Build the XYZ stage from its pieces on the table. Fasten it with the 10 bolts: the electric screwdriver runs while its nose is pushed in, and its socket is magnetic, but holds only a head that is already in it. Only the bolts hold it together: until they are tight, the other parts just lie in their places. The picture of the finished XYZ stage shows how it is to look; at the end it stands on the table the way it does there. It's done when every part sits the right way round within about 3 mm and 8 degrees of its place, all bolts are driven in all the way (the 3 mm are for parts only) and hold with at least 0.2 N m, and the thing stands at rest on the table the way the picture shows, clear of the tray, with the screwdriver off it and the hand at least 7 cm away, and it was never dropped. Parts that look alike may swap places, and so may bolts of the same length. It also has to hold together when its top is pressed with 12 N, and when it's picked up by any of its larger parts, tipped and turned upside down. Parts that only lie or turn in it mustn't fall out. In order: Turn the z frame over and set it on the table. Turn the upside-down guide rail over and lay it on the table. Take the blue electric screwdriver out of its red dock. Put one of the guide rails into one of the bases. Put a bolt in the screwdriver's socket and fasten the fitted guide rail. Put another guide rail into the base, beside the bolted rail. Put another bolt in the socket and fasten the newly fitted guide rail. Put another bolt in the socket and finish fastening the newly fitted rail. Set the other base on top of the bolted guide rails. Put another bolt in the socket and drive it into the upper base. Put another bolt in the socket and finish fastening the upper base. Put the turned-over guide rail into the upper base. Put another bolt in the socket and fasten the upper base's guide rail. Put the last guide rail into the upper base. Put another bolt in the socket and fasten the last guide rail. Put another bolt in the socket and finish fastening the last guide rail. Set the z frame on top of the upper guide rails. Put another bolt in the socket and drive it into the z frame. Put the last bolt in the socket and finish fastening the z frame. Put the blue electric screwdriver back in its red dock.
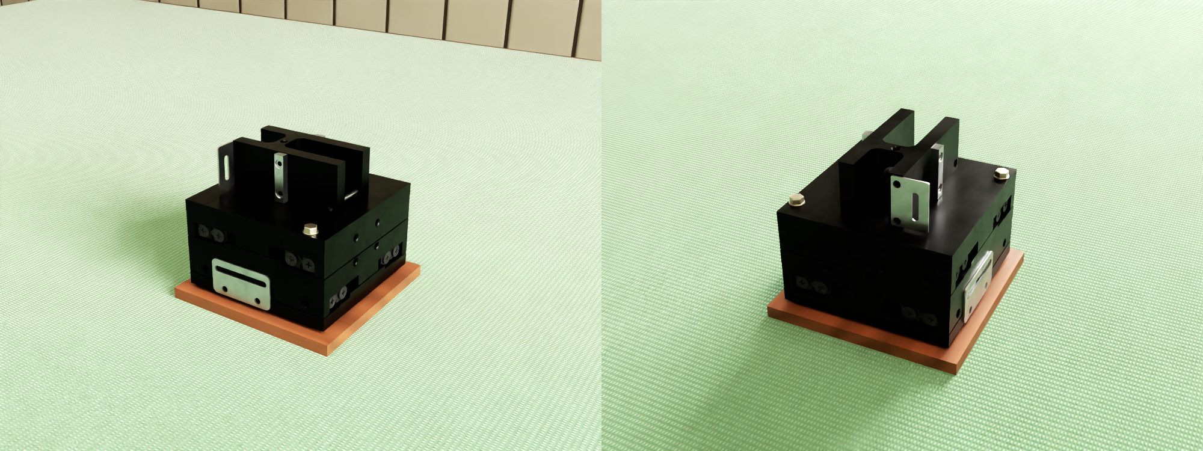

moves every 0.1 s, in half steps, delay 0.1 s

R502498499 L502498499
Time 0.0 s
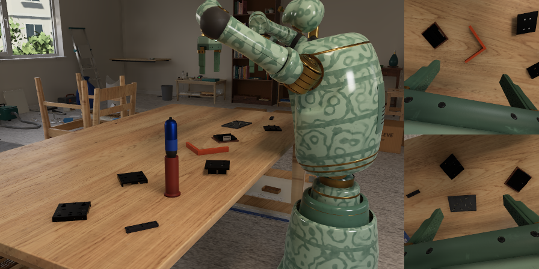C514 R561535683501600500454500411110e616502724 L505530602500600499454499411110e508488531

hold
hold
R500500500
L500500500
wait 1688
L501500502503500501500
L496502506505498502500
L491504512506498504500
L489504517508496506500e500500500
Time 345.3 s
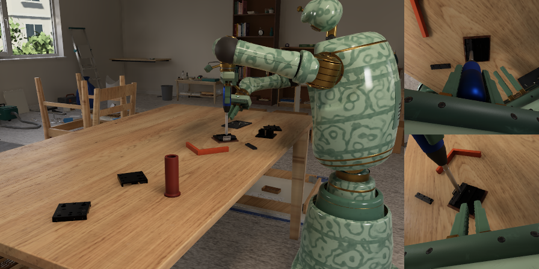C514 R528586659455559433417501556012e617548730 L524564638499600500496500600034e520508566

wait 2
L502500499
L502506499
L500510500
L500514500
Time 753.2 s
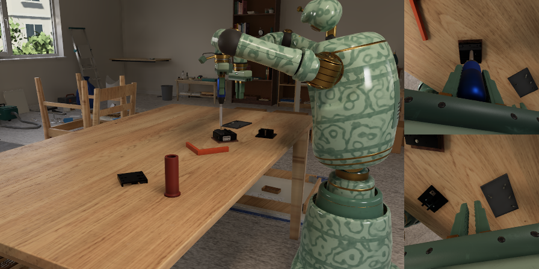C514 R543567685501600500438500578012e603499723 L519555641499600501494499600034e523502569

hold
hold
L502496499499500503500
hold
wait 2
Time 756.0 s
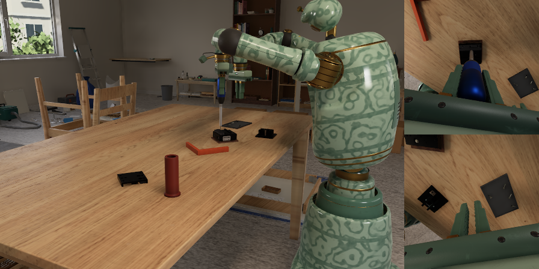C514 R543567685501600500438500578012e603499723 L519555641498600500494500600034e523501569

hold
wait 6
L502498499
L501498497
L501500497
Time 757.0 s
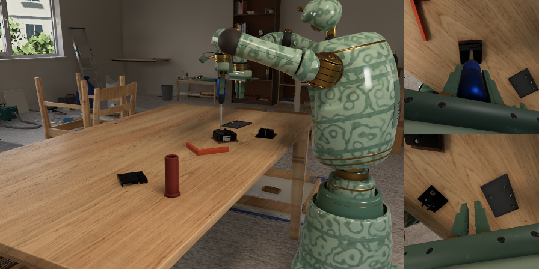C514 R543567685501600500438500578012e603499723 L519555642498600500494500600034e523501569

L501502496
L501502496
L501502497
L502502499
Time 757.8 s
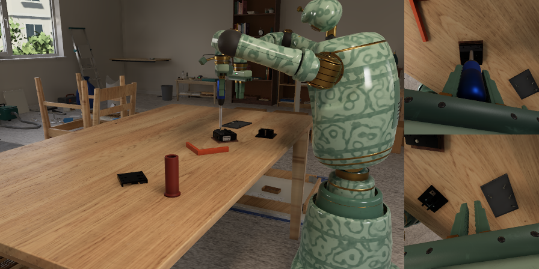C514 R543567685500600500438500578012e603499723 L518557641498600500494499600034e523502569

hold
hold
hold
hold
hold
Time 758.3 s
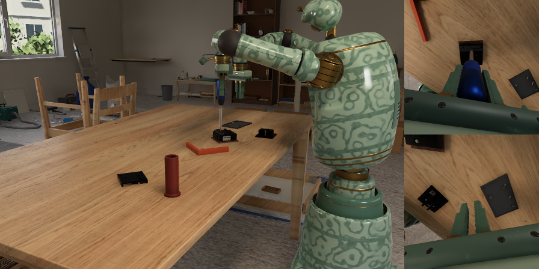C514 R543567685501600500438500578012e603499723 L518557641498600500494500600034e523502569

L499498498
L499498496
L501500496
L503500497
L504500499
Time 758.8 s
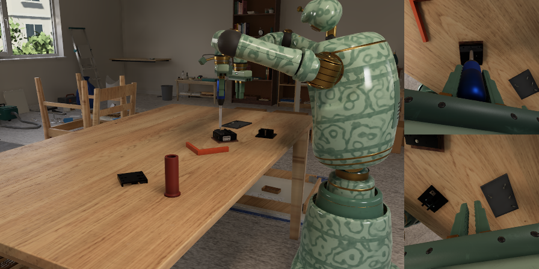C514 R543567685501600500438500578012e603499723 L518557641498600501494499600034e523502568

L504500501499500498500
hold
L503498503
L501498504
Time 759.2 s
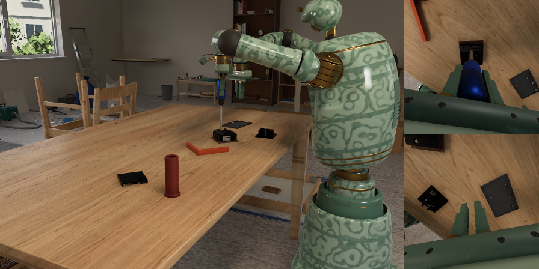C514 R543567685501600500438500578012e603499723 L519557641498600500494500600034e523502568

L499498503
hold
L497500499
hold
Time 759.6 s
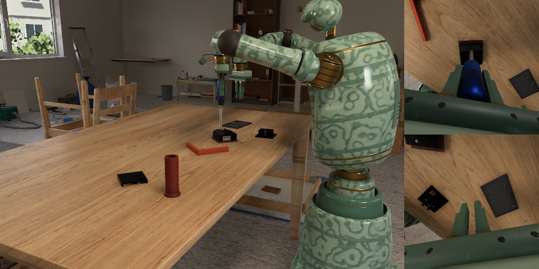C514 R543567685501600500438500578012e603499723 L518557641499600500494500600034e523502569

L499498496
hold
L502498499
L504498501
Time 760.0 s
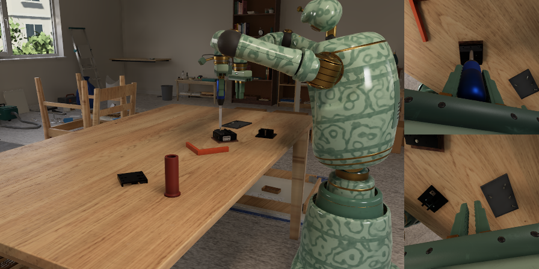C514 R543567685501600500438500578012e603499723 L518557641499600501494499600034e523502568

hold
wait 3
L501498497
L501500496
L502498495
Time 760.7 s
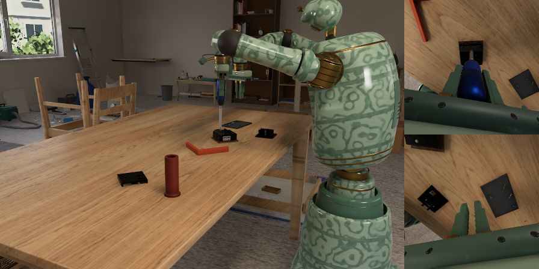C514 R543567685501600500438500578012e603499723 L518557641499600500494500600034e523502569

hold
L504500499
L504500501
L505498502
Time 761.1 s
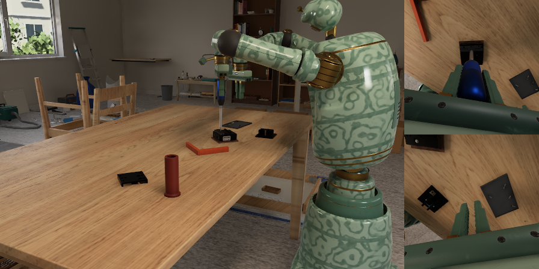C514 R543567685501600500438500578012e603499723 L518557640499600501494499600034e523502568

L503498503
hold
L501500504
hold
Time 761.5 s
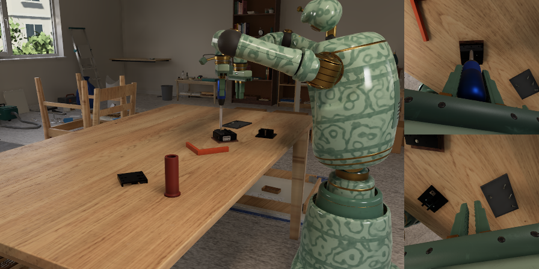C514 R543567685501600500438500578012e603499723 L519557641499600500494500600034e523502569

L499498503
L498498501
L498498501
L497498499
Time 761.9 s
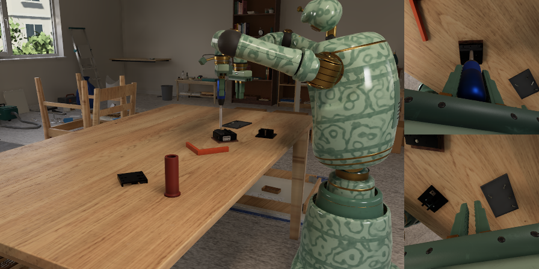C514 R543567685501600500438500578012e603499723 L518557641499600500494500600034e523502569

L497498499
L499498496
L499500496
L501500496
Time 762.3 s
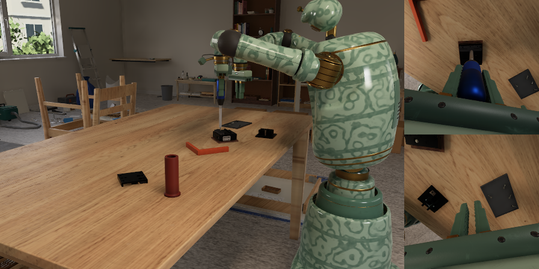C514 R543567685501600500438500578012e603499723 L518557641499600500494500600034e523502569

L501498496
L503498497
L504498499
L505500502
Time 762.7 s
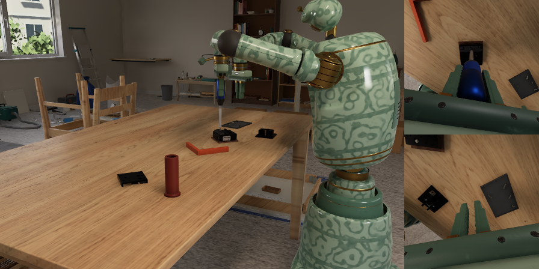C514 R543567685501600500438500578012e603499723 L518557641499600501494499600034e523502568

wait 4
L502498499
hold
L502494499
L502490499
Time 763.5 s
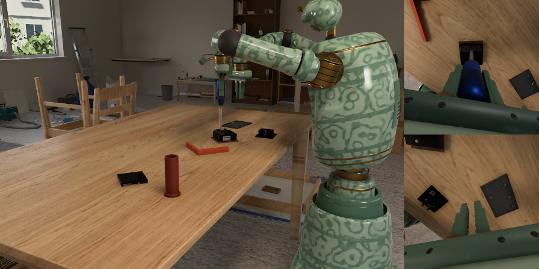C514 R543567685501600500438500578012e603499723 L518557641499600500494500600034e523502569

L500486500
L502488499
L502490499
hold
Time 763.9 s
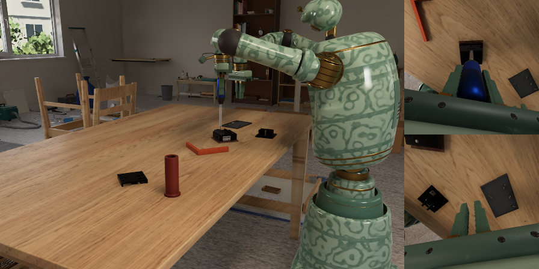C514 R543567685501600500438500578012e603499723 L518555641499600500494500600034e523501569

hold
L502496499
hold
hold
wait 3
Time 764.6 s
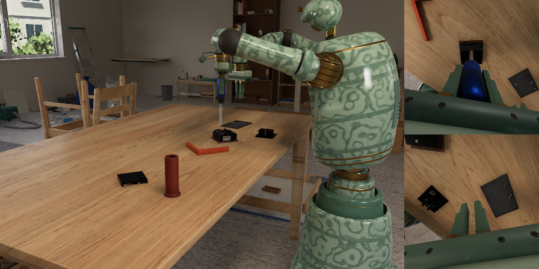C514 R543567685501600500438500578012e603499723 L518555641499600500494500600034e523501569

hold
hold
hold
hold
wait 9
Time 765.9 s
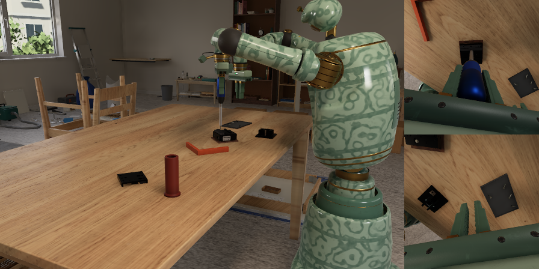C514 R543567685501600500438500578012e603499723 L518555641499600500494500600034e523501569

hold
hold
hold
hold
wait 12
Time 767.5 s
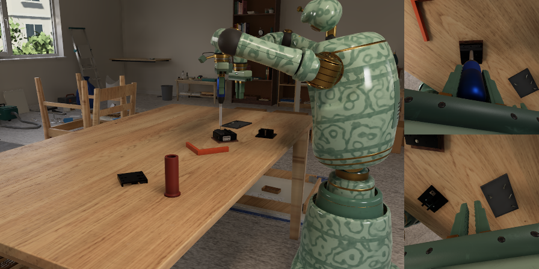C514 R543567685501600500438500578012e603499723 L518555641499600500494500600034e523501569

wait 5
L502498499
L502500499
L500502500
L499502498
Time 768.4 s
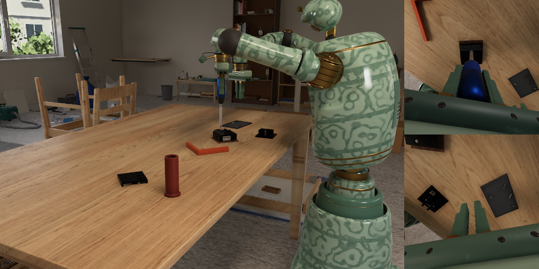C514 R543567685501600500438500578012e603499723 L518555641499600500494500600034e523501569

L501504497
L502504499
L502504499
L502502499
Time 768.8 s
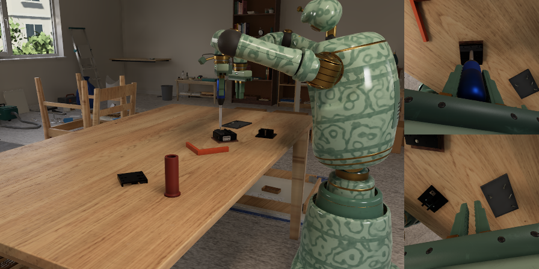C514 R543567685501600500438500578012e603499723 L518557641499600500494500600034e523502568

L502502499
L502496499
hold
hold
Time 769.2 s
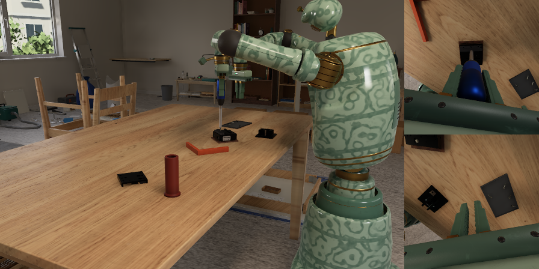C514 R543567685501600500438500578012e603499723 L518557641499600500494500600034e523502569

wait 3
L500498500
L499498498
L501500497
hold
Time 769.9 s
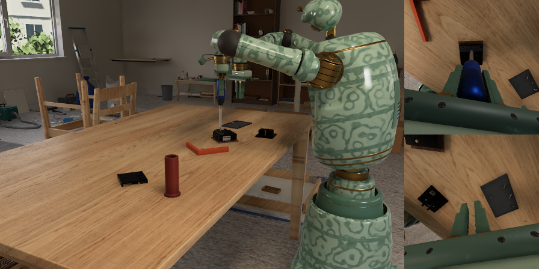C514 R543567685501600500438500578012e603499723 L518557641499600500494500600034e523502568

L503500497
L504500499
hold
L503500501
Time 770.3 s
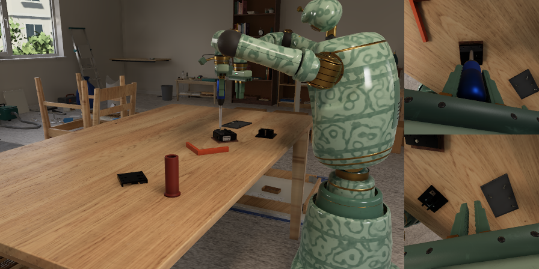C514 R543567685501600500438500578012e603499723 L518557640498600501494499600034e523502568

L503500501
L501498504
hold
hold
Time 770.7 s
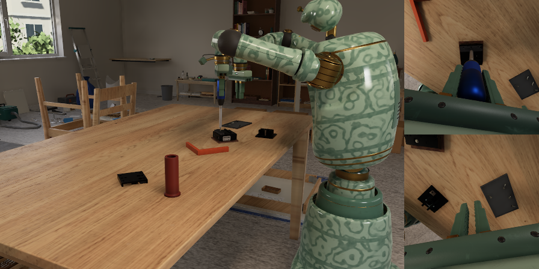C514 R543567685501600500438500578012e603499723 L518557641499600500494500600034e523502569

L499498498
hold
hold
hold
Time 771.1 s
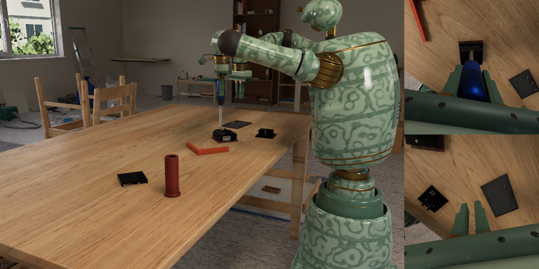C514 R543567685501600500438500578012e603499723 L518557641499600500494500600034e523502569

L501500497
hold
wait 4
L501498497
L501498496
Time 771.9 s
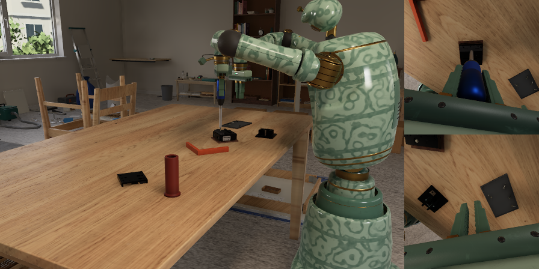C514 R543567685501600500438500578012e603499723 L518557641499600501494499600034e523502568

hold
L503498497
L504498501
L504498501
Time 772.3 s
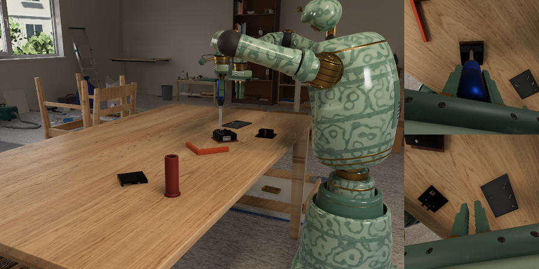C514 R543567685501600500438500578012e603499723 L518557640499600501494499600034e523502568

L505498502
L503498503
L503500503
L501500502
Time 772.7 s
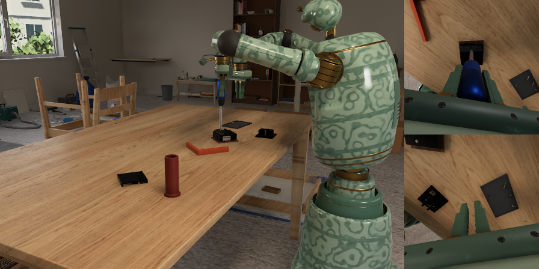C514 R543567685501600500438500578012e603499723 L518557641499600500494500600034e523503569

L501500502
L499498503
L499498503
L498500501
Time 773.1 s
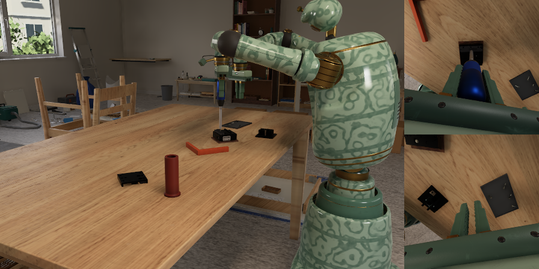C514 R543567685501600500438500578012e603499723 L518558641499600500494500600034e523503569

hold
L497500499
L499498498
L499498496
